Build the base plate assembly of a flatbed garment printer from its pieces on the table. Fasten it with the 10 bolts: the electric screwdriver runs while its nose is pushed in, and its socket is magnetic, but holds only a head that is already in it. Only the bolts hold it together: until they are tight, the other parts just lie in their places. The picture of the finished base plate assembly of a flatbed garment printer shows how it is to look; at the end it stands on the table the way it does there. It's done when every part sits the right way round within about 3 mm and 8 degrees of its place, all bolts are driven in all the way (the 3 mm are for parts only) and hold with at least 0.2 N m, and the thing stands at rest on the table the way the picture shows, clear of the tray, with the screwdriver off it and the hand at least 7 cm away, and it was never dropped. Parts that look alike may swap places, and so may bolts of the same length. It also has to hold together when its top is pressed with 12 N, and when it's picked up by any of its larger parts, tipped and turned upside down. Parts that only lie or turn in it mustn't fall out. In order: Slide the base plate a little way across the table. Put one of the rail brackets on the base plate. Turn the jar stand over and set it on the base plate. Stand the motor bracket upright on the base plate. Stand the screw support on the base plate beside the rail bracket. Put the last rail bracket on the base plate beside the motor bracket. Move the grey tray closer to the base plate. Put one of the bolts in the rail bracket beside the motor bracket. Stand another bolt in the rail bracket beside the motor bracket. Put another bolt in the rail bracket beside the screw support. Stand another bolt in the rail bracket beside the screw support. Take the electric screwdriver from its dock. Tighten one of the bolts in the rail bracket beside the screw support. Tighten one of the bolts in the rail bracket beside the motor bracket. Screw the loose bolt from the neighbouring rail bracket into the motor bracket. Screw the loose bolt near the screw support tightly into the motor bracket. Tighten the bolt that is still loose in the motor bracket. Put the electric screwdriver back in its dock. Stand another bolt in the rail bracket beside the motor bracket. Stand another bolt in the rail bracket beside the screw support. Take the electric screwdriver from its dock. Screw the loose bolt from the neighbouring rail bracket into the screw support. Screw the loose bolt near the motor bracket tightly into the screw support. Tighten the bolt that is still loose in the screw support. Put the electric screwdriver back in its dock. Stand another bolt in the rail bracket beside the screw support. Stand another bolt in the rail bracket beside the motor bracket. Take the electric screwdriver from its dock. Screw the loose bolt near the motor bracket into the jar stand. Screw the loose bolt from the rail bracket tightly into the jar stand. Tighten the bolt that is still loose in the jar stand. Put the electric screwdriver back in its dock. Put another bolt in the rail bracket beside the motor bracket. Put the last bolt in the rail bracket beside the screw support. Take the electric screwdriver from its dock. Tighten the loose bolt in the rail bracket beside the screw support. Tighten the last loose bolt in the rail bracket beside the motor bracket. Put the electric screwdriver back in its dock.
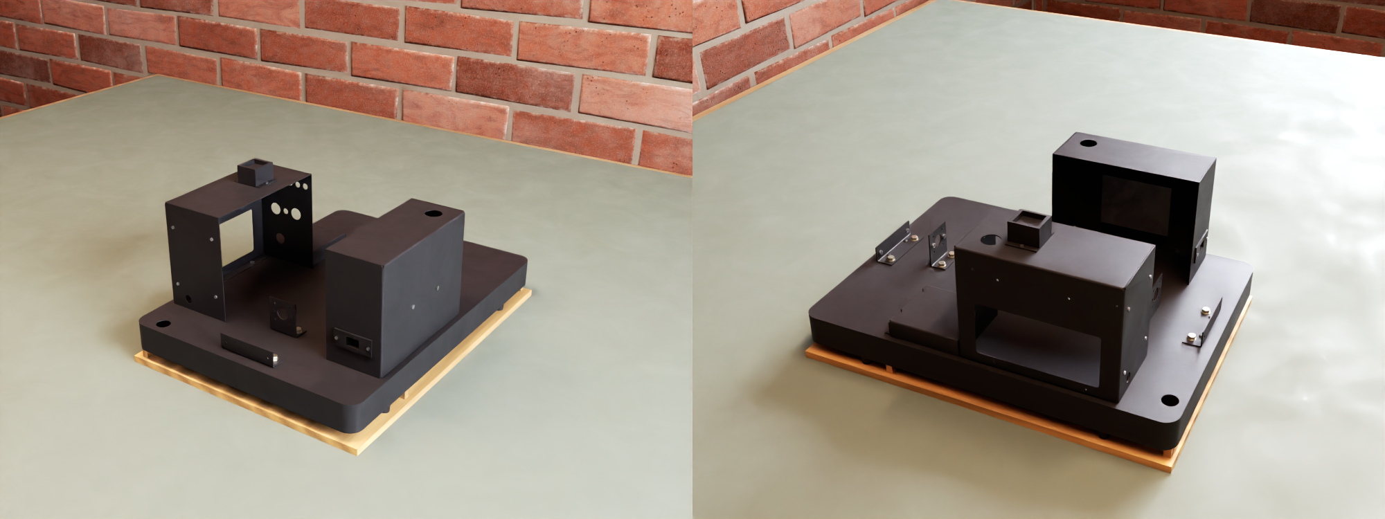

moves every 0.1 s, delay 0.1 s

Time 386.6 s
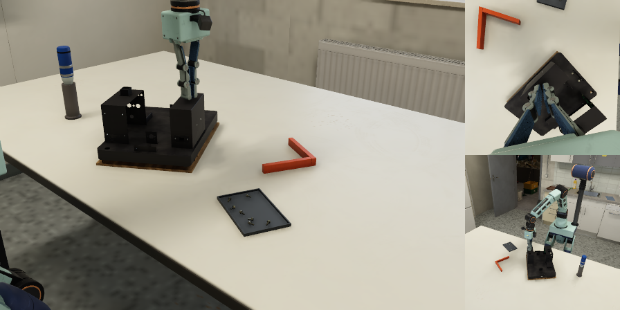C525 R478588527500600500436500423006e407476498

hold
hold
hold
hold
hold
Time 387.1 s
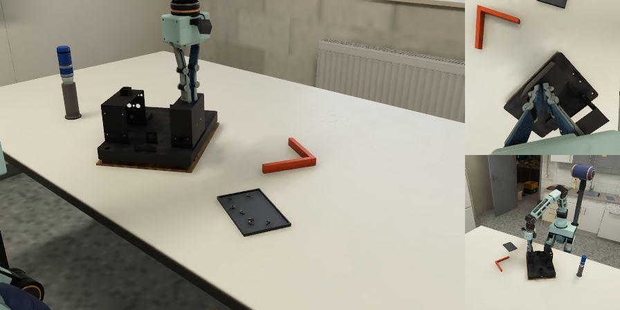C525 R478589527500600501436501423006e407476498

R500501500499501500506
hold
R500501500500500500500
hold
hold
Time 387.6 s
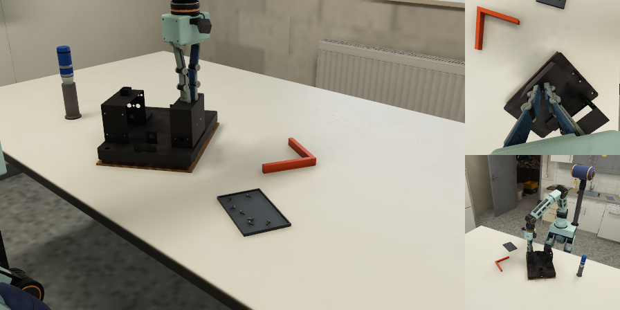C525 R478589527500600500435500424012e407476499

hold
hold
hold
hold
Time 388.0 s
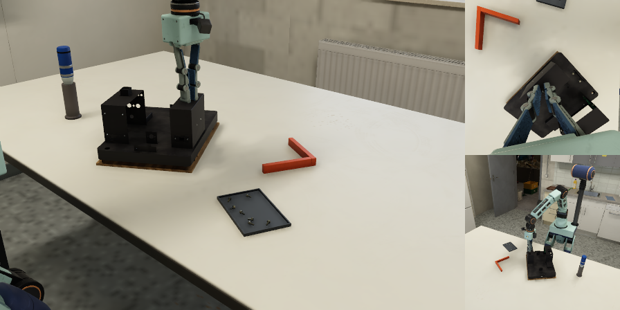C525 R478589527500600500435500424012e407476499

hold
R500501500
R500499500
R500497500
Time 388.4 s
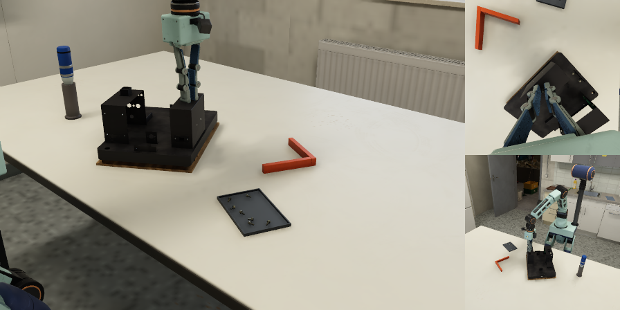C525 R478589527500600500435500424013e407476499

R500495501498500497500
R499494501495500494503
R497494502491500490503
R498495502489500487496
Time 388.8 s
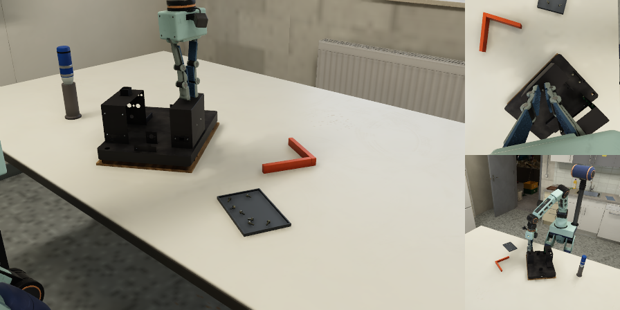C525 R478586528509599493435500424015e401475501

R497497502486500484500e466504525
R497499502484500482495
R496500504484500481500
R496500504484500481500
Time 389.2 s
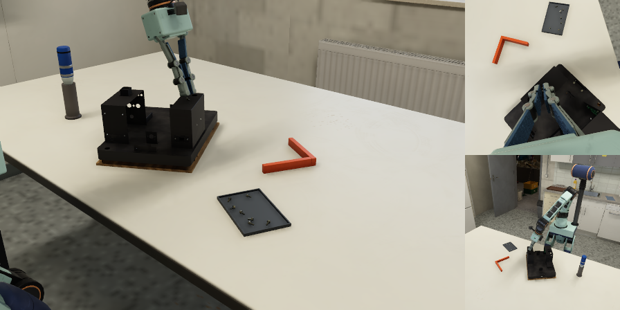C525 R476585529536588470435501424008e386478513

R496501504483500481500
R496502504483500481500
R496502503483500481500
R496502503484500481492
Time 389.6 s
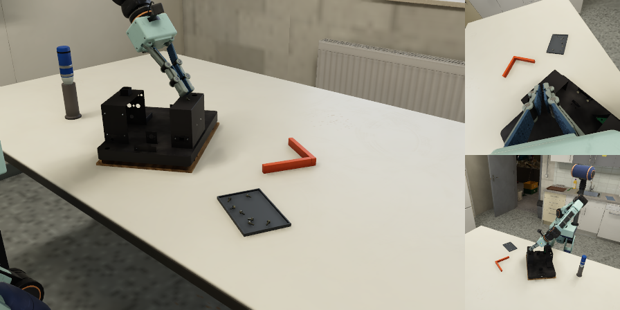C525 R475586530556568453435500424008e369494528

R497502504484500481500
R497502503484500481500
R497502502486500484500
R498502501489500487500
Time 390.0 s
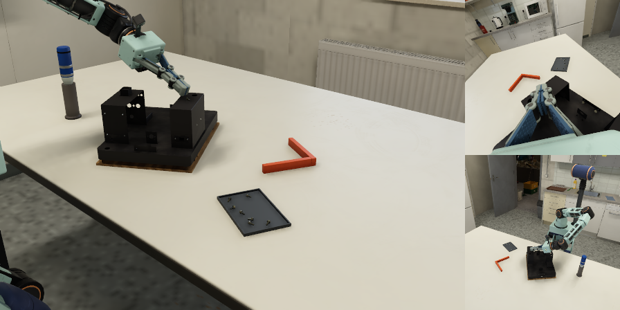C525 R473587532571536440435500424000e356517538

R499502500493500491500
R499502500495499494500
hold
hold
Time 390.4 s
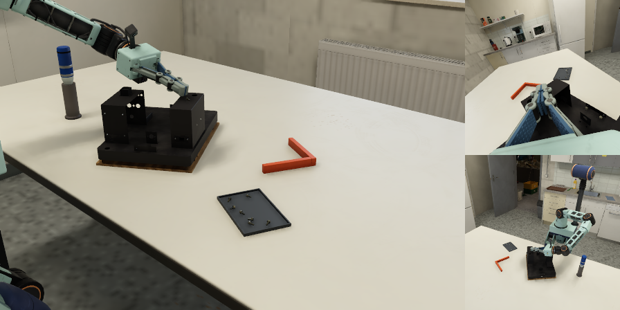C525 R473587532574526438436501423000e353526540

hold
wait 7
R500501500
R500503500
R501505499
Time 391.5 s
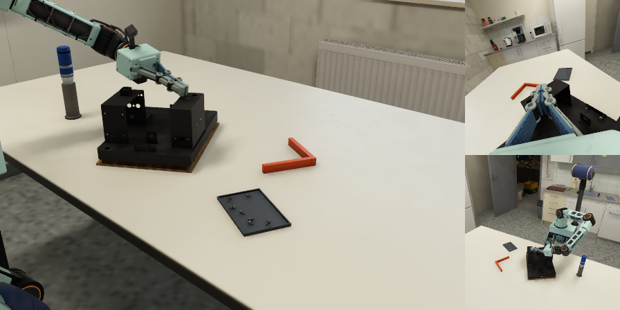C525 R473588532574527438436500423000e353526540

R502505499
R502503499
R502501498
hold
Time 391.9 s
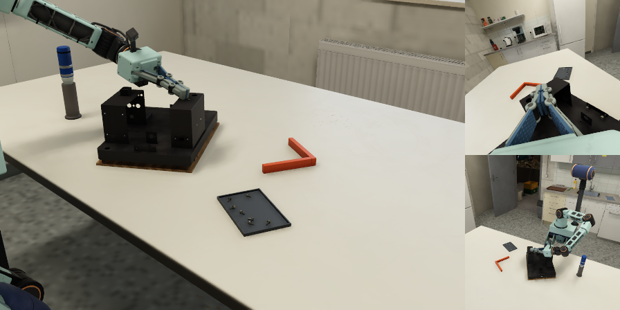C525 R473589531574527438436500423000e354527540

R501501499
R501501499
hold
hold
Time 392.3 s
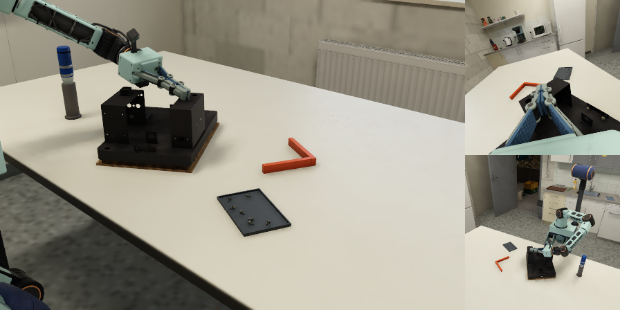C525 R474589531574527438436500423000e354528540

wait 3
R499499501
R498499502
hold
R499500500500501500514
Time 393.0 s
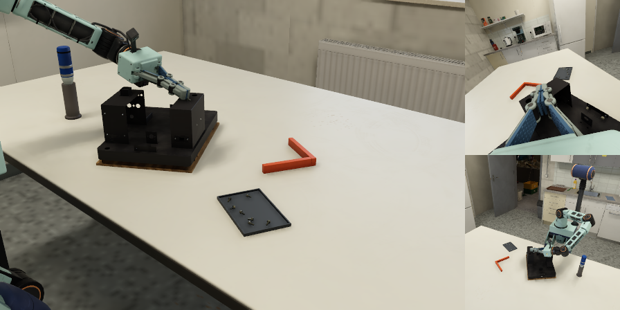C525 R473589531574527438436500423000e353527540

R500499500500501500513
hold
R500500500
hold
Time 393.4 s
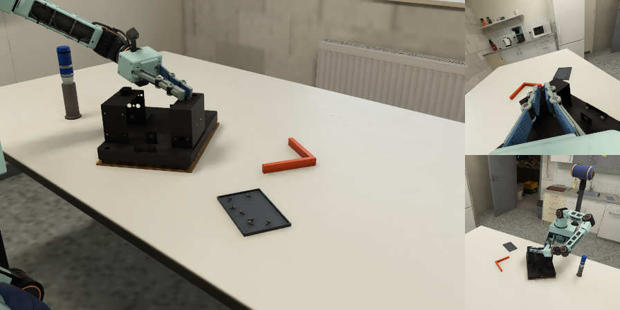C525 R473589531574527438435500424013e354527540

R501500500
R502500499
R503499498
R502499497
hold
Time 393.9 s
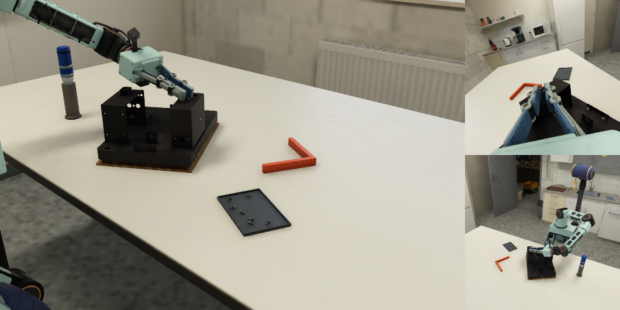C525 R474589530574527438435500424013e354527540

hold
hold
hold
hold
R501500500
hold
R501500500
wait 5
R500501500
R500503500
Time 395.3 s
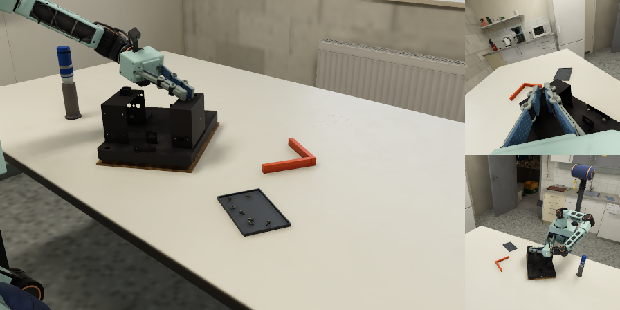C525 R475589530574527438435500424013e354527540

R500503500
hold
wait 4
R501500500500500500487
hold
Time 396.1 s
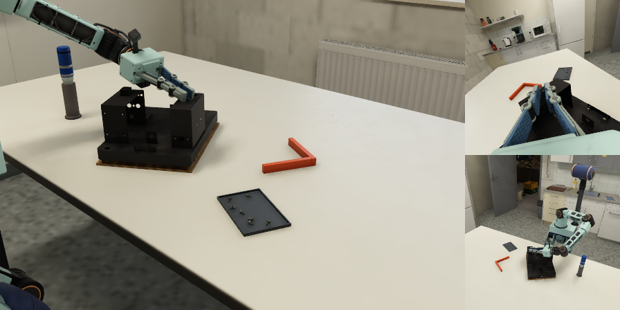C525 R475590530574527438435500424013e355528540

hold
hold
hold
hold
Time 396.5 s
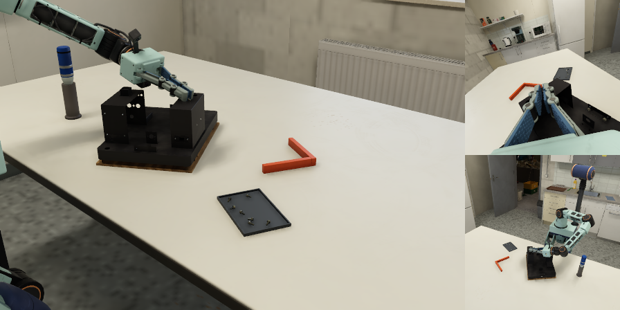C525 R475590530574527438435500424006e355528540

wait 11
R500497501
R499495502501501502500
R498493505504504504500
R497493508507508506500
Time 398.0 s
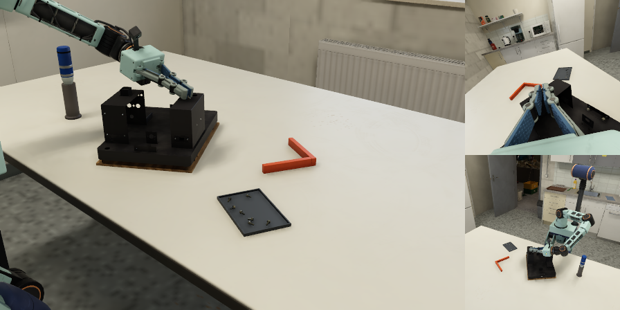C525 R474587532570532436432501427006e357524540

R496494511509511510500
R494494514512514512500
R493494517516516513500
R492497518518517513500
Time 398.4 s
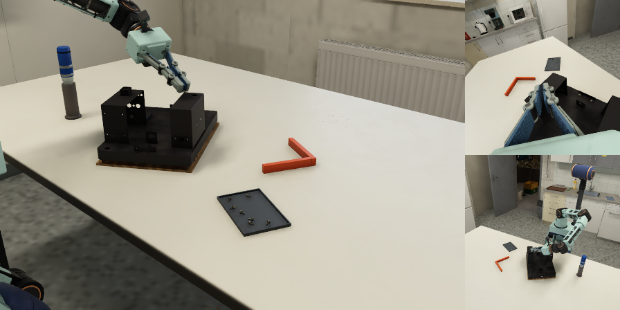C525 R471585539548556432418501443006e371514538

R492498518519518512500
R492499517520518511500
R491500516520517509500
R491501516521518508500
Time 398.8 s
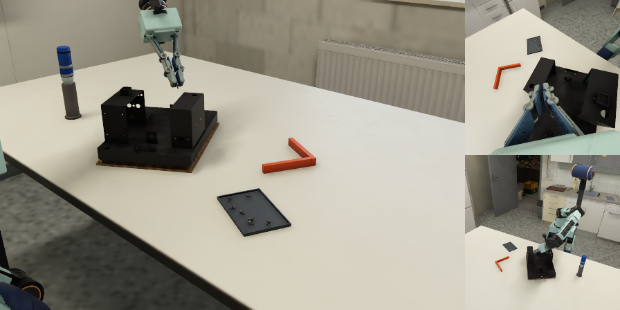C525 R468584545524577441407501463006e385506534

R490503517521518507500
R490506516522517505500
R489511517522518503500
R488516517522518502500
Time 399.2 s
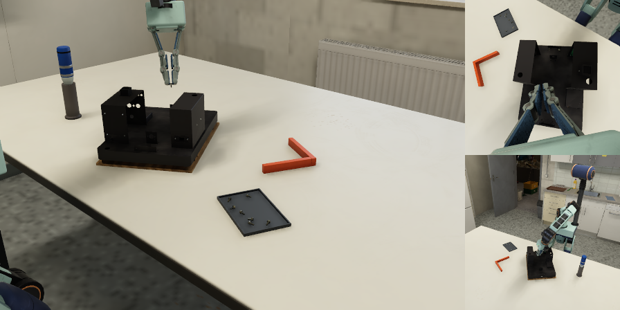C525 R464587552504594465401501490006e391498528

R489522516521517501500
R490524515520515500500
R491524513516512499500
R493521509512509498500
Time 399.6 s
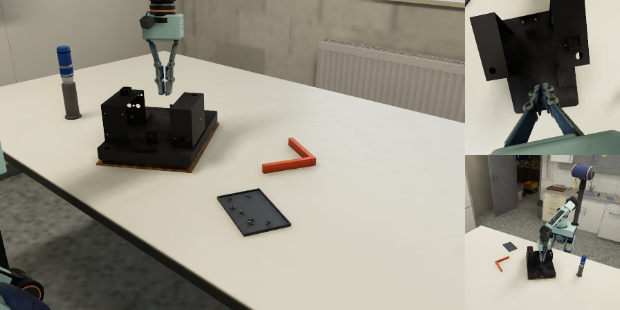C525 R459598559499600495401500514005e391492523

R496514505507505498500
R498508502503503499500
R500503500501501500500
hold
